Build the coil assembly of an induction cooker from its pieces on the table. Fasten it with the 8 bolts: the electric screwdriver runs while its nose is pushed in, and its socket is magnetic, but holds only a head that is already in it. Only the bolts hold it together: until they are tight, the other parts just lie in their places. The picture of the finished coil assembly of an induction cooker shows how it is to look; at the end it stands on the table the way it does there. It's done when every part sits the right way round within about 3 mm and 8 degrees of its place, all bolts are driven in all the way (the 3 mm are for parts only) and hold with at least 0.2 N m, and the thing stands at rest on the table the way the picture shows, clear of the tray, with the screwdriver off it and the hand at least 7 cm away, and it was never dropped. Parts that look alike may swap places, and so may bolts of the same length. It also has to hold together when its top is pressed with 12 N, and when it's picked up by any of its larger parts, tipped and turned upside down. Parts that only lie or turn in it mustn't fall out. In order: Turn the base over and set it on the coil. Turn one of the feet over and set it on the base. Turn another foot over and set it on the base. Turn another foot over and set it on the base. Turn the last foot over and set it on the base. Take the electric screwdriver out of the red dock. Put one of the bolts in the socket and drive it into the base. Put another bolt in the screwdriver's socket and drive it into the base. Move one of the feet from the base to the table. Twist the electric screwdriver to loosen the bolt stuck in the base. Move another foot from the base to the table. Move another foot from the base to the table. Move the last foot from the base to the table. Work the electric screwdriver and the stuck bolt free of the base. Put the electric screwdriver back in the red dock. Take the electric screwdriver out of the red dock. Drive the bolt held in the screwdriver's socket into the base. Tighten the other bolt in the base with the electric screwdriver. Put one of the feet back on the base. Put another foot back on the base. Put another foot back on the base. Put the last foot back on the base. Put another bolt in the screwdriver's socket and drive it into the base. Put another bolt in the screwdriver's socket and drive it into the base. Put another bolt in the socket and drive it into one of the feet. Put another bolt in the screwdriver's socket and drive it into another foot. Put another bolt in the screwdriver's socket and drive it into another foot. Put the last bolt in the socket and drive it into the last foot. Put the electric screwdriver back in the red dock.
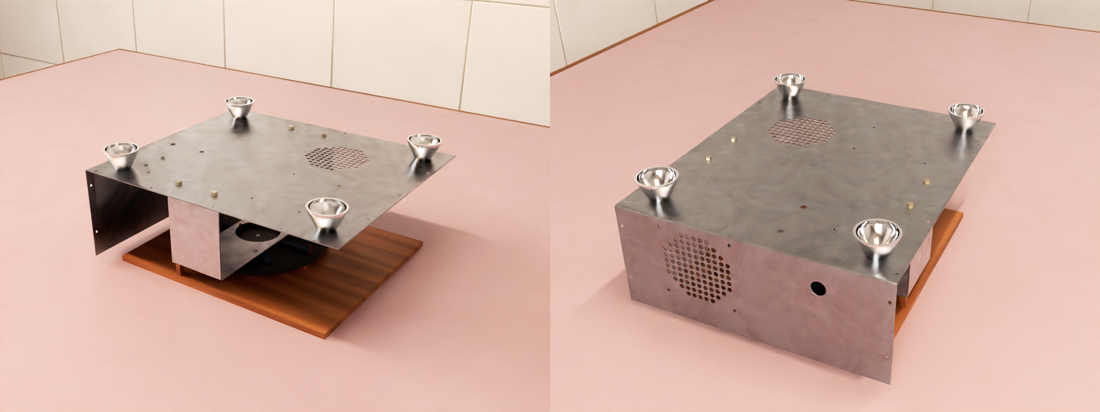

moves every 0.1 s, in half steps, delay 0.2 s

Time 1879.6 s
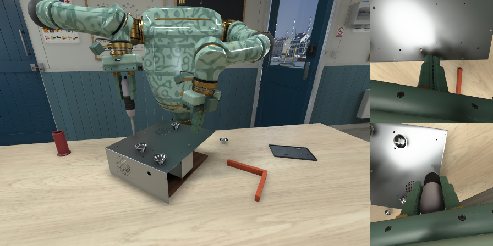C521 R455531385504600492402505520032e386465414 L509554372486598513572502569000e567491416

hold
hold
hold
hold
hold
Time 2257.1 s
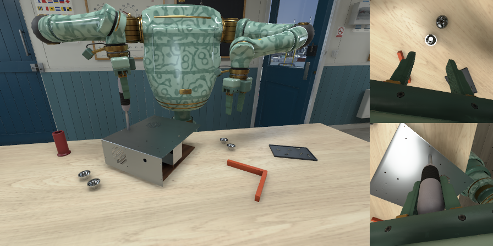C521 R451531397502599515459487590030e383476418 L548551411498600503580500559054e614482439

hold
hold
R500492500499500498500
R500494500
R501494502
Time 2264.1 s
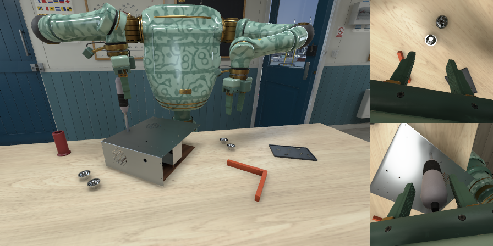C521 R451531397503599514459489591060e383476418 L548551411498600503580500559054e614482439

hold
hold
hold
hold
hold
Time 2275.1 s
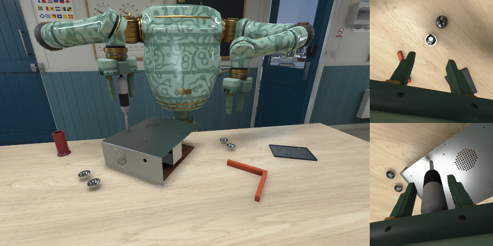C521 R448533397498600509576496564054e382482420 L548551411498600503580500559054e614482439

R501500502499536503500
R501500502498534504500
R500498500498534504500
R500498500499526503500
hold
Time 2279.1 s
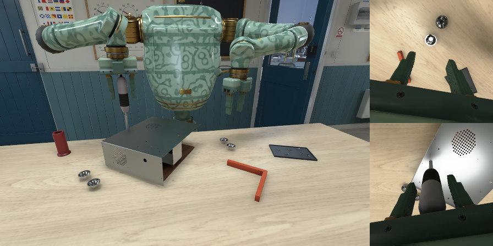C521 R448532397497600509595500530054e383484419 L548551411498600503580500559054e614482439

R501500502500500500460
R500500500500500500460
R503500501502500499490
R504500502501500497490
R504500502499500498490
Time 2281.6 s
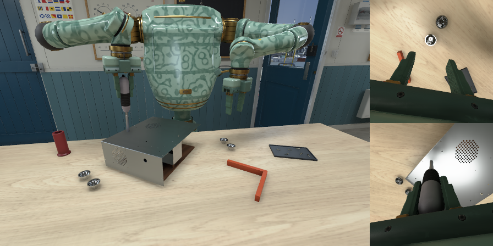C521 R449532398493600506582503557031e384481418 L548551411498600503580500559054e614482439

hold
hold
hold
R500502500499500498500
R501502502499500498490
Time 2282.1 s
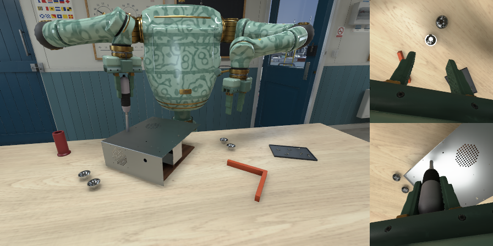C521 R449532398492600505580503561031e385481417 L548551411498600503581500559054e614482439

R501500502499500498490
R500500500499500498490
R500502500
R500504500
R501500502
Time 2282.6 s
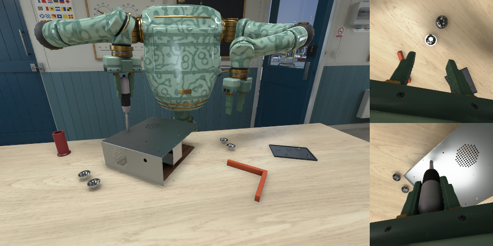C521 R449532398492600505579503561031e384481417 L548551411498600503580500559054e614482439

R500500500
hold
hold
hold
hold
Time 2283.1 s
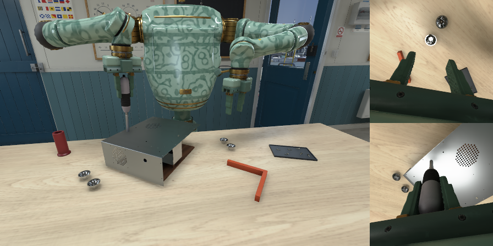C521 R449532398493600505579503561031e384481417 L548551411498600503580500559054e614482439

hold
hold
R501502502500498500500
R501502502502490499500
R501502502502482499500
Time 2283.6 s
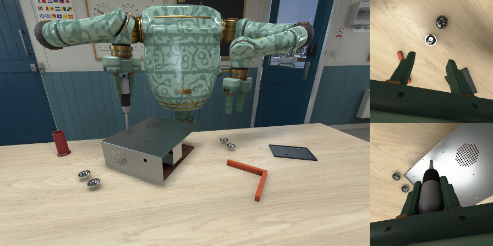C521 R449532398492600504578503562031e384481417 L548551411498600503580500559054e614482439

R500502504502478499500
R500502504502476499500
R500504504502478499500
R501504506501478497500
R503502505502478499500
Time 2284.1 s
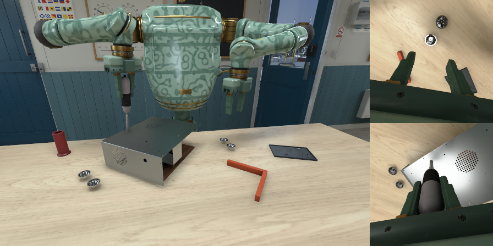C521 R449532398492600503564503577031e384480417 L548551411498600503581500559054e614482439

R503502505502480499500
hold
hold
hold
hold
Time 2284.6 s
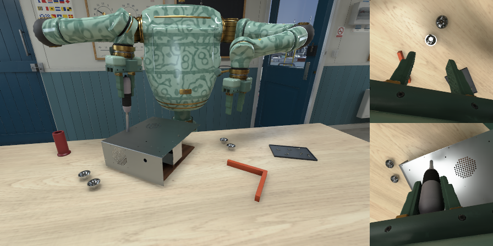C521 R450532399491600502555503584031e385479417 L548551411498600503581500559054e614482439

hold
hold
hold
hold
R501504502
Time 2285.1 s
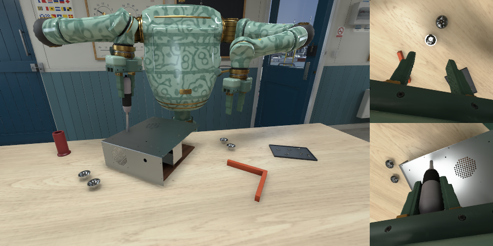C521 R450532399490599503554503584031e385478416 L548551411498600503580500559054e614482439

hold
hold
hold
R502502503497500499500
hold
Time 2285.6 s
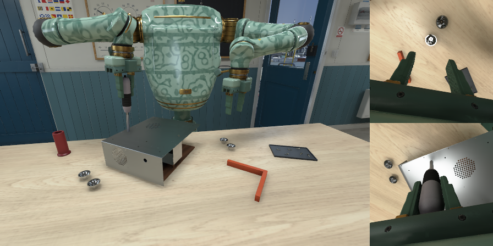C521 R449532399493600504554500584031e384479417 L548551411498600503581500559054e614482439

hold
hold
hold
hold
hold
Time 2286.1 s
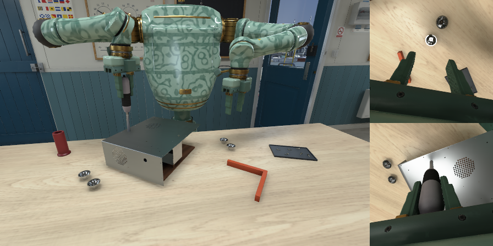C521 R449532399494600505554499584031e384479418 L548551411498600503581500559054e614482439

hold
hold
hold
hold
hold
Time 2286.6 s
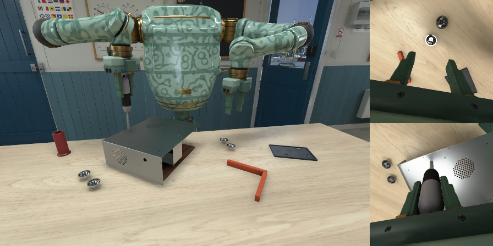C521 R449532399494600505554499584032e384479418 L548551411498600503581500559054e614482439

hold
hold
hold
hold
hold
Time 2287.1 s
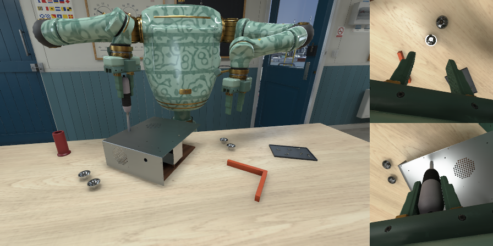C521 R449532399494600505554499584032e384479418 L548551411498600503580500559054e614482439

hold
hold
hold
R504504500
hold
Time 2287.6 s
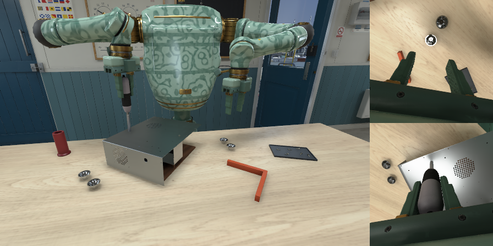C521 R449532399494600505554498584032e384479418 L548551411498600503580500559054e614482439

R503502501
hold
R502500499
R502500499493500504500
hold
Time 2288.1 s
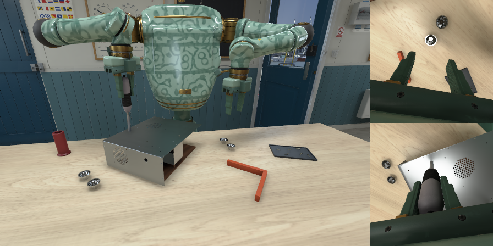C521 R449532399494600505554499584032e384479418 L548551411498600503580500559054e614482439

R503500501
R502500499493498504500
R502500499
hold
hold
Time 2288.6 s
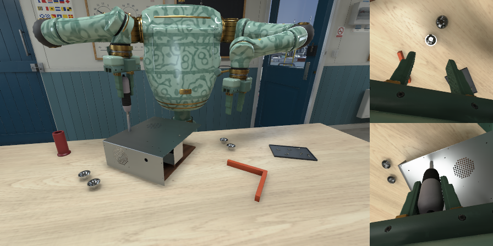C521 R449531399494600505554498584032e384479418 L548551411498600503580500559054e614482439

hold
hold
hold
hold
hold
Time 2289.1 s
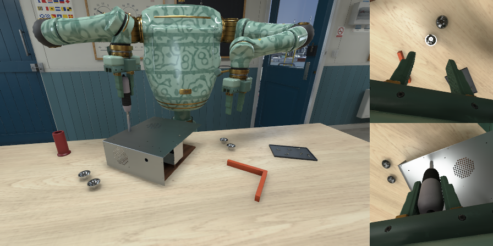C521 R449531399494600505554499584031e384479418 L548551411498600503580500559054e614482439

hold
hold
hold
R501500502491494505500
R500502500489480509500
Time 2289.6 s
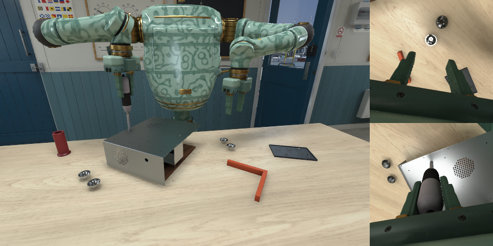C521 R450531399494600505554499584031e384479418 L548551411498600503580500559054e614482439

R498500501487470510500
R499498503486468508490
R498500501488468507490
R500500500488468507490
R500500500488468507500
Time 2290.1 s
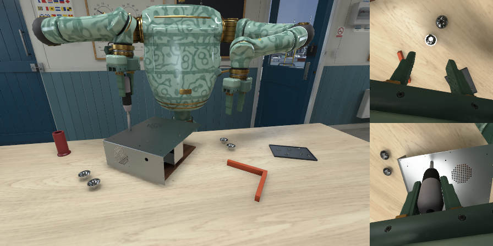C521 R450531400493600502529500596031e384477418 L548551411498600503580500559054e614482439

R500500500488466507490
R500500500487472505490
R499502498487486505469
R499502498
hold
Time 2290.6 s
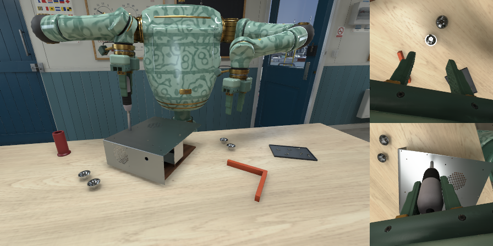C521 R450531400493600500508501600031e383476418 L548551411498600503580500559054e614482439

hold
hold
hold
hold
hold
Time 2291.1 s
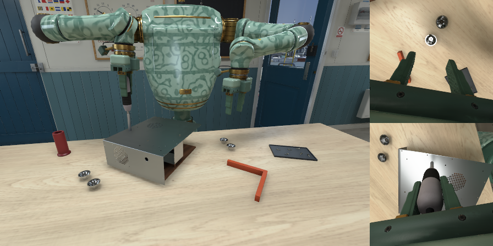C521 R450531401493600500508500600031e383475417 L548551411498600503580500559054e614482439

R501500497
hold
hold
R501502497484488505500
R499500498482474506500
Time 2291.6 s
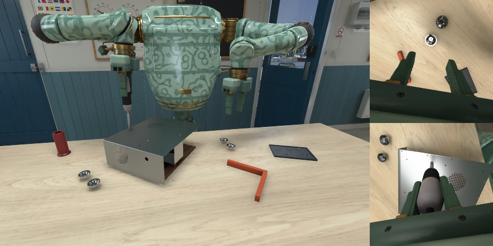C521 R450531401492600500508500600031e384475417 L548551411498600503580500559054e614482439

R499498498484470505500
R498498497483468503500
R498500497483468503500
R499500498483468503500
R499500498483468503500
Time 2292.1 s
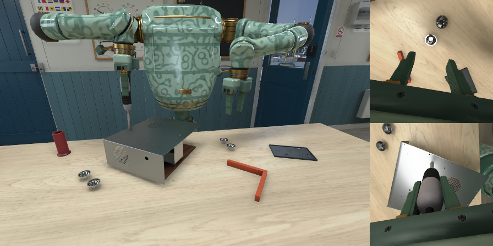C521 R449531401493600497478501598031e383474418 L548551411498600503580500559054e614482439

R499500498485468502500
R499500498484478500500
hold
hold
hold
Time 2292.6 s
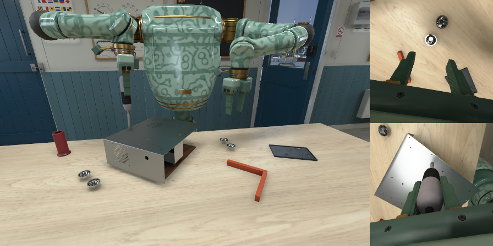C521 R449531402494600495460502592031e381473419 L548551411498600503580500559054e614482439

hold
hold
hold
hold
hold
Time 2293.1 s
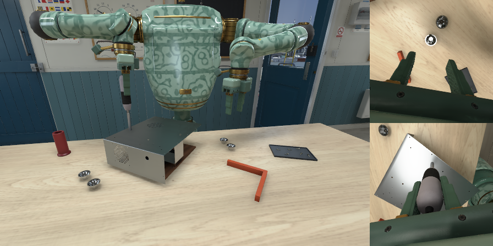C521 R449531402494600495460503592031e381473419 L548551411498600503580500559054e614482439

hold
hold
hold
R500502496487500501525
hold
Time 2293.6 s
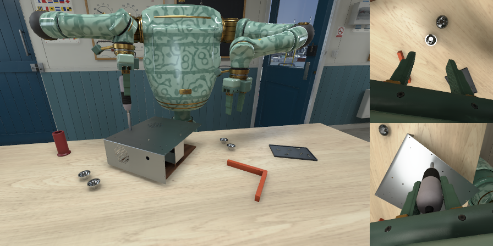C521 R449531402494600495460502592030e382473419 L548551411498600503580500559054e614482439

R499502498
hold
hold
hold
hold
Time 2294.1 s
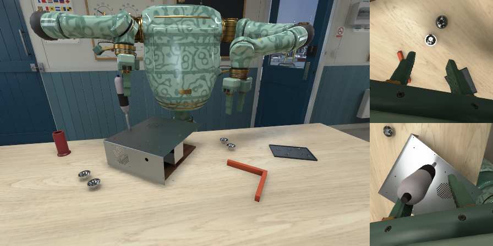C521 R449531401494599490460507591056e381473419 L548551411498600503580500559054e614482439

hold
hold
hold
hold
hold
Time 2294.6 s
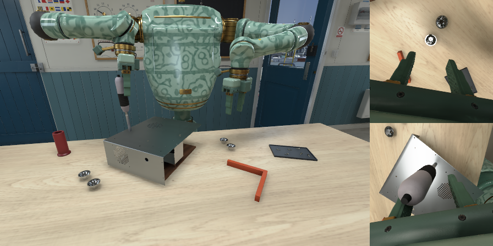C521 R449531401494599489460508591056e381473420 L548551411498600503580500559054e614482439

hold
hold
hold
hold
hold
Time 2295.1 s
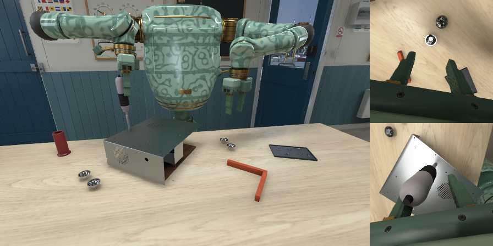C521 R449531401494599489460508591056e381473420 L548551411498600503580500559054e614482439

hold
hold
hold
hold
hold
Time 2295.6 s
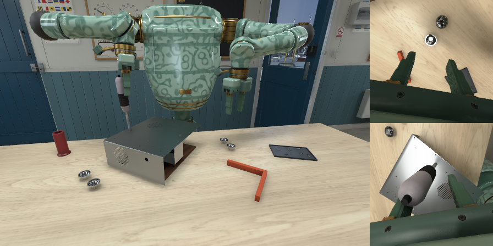C521 R449531401494599489460508591056e381473420 L548551411498600503580500559054e614482439

hold
hold
hold
hold
hold
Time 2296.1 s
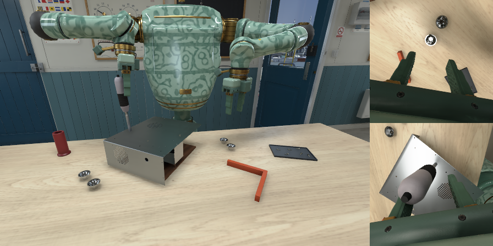C521 R449531401494599489460508591056e381473420 L548551411498600503580500559054e614482439

hold
hold
hold
hold
hold
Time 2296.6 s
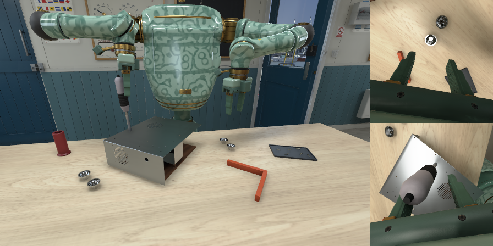C521 R449531401494599489460508591056e381473420 L548551411498600503580500559054e614482439

hold
hold
hold
hold
hold
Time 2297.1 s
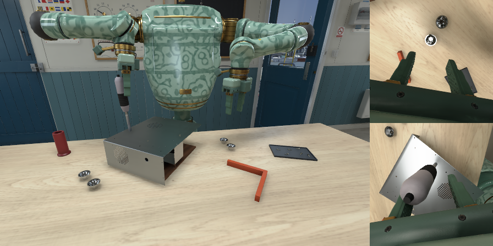C521 R449531401494599489460508591056e381473420 L548551411498600503580500559054e614482439

hold
hold
hold
hold
hold
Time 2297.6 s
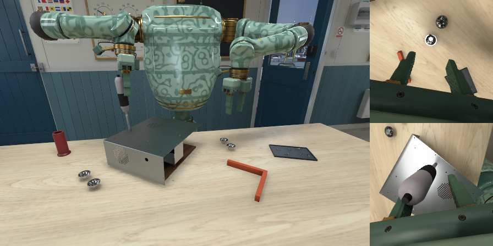C521 R449531401494599489460508591056e381473420 L548551411498600503580500559054e614482439

hold
hold
hold
hold
hold
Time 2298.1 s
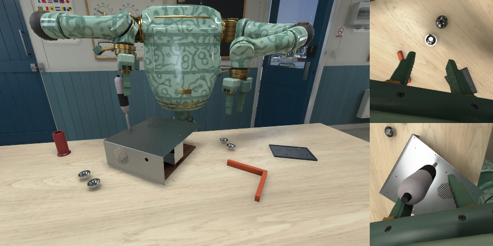C521 R449531401494599489460508591056e381473420 L548551411498600503580500559054e614482439

hold
hold
hold
hold
hold
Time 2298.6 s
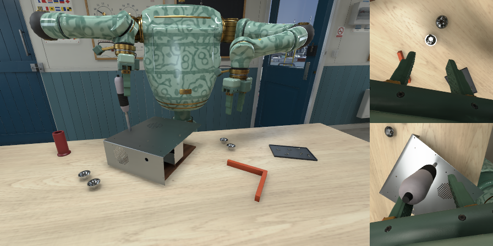C521 R449531401494599489460508591056e381473420 L548551411498600503580500559054e614482439

hold
hold
hold
hold
hold
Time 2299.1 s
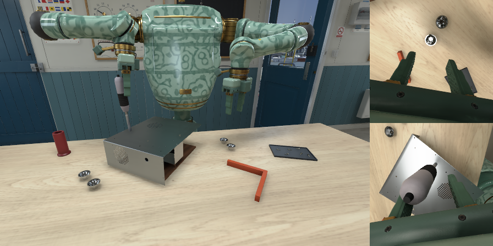C521 R449531401494599489460508591056e381473420 L548551411498600503580500559054e614482439

hold
hold
hold
hold
hold
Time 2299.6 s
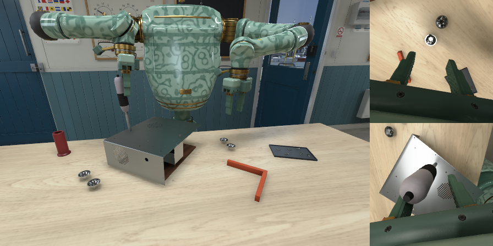C521 R449531401494599489460508591056e381473420 L548551411498600503580500559054e614482439

hold
hold
hold
hold
hold
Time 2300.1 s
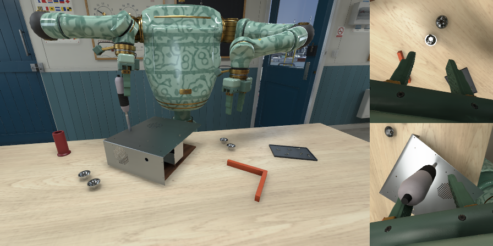C521 R449531401494599489460508591056e381473420 L548551411498600503580500559054e614482439

hold
hold
hold
hold
hold
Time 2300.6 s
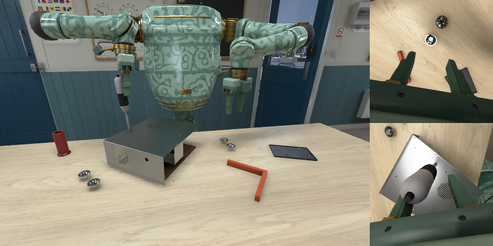C521 R449531401494599489460508591056e381473420 L548551411498600503580500559054e614482439

hold
hold
hold
hold
hold
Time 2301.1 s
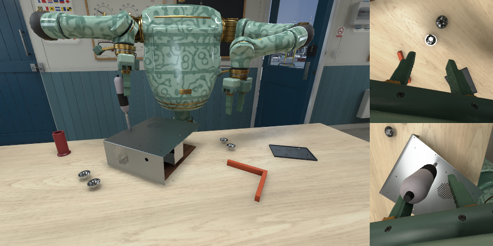C521 R449531401494599489460508591056e381473420 L548551411498600503580500559054e614482439

hold
hold
hold
hold
hold
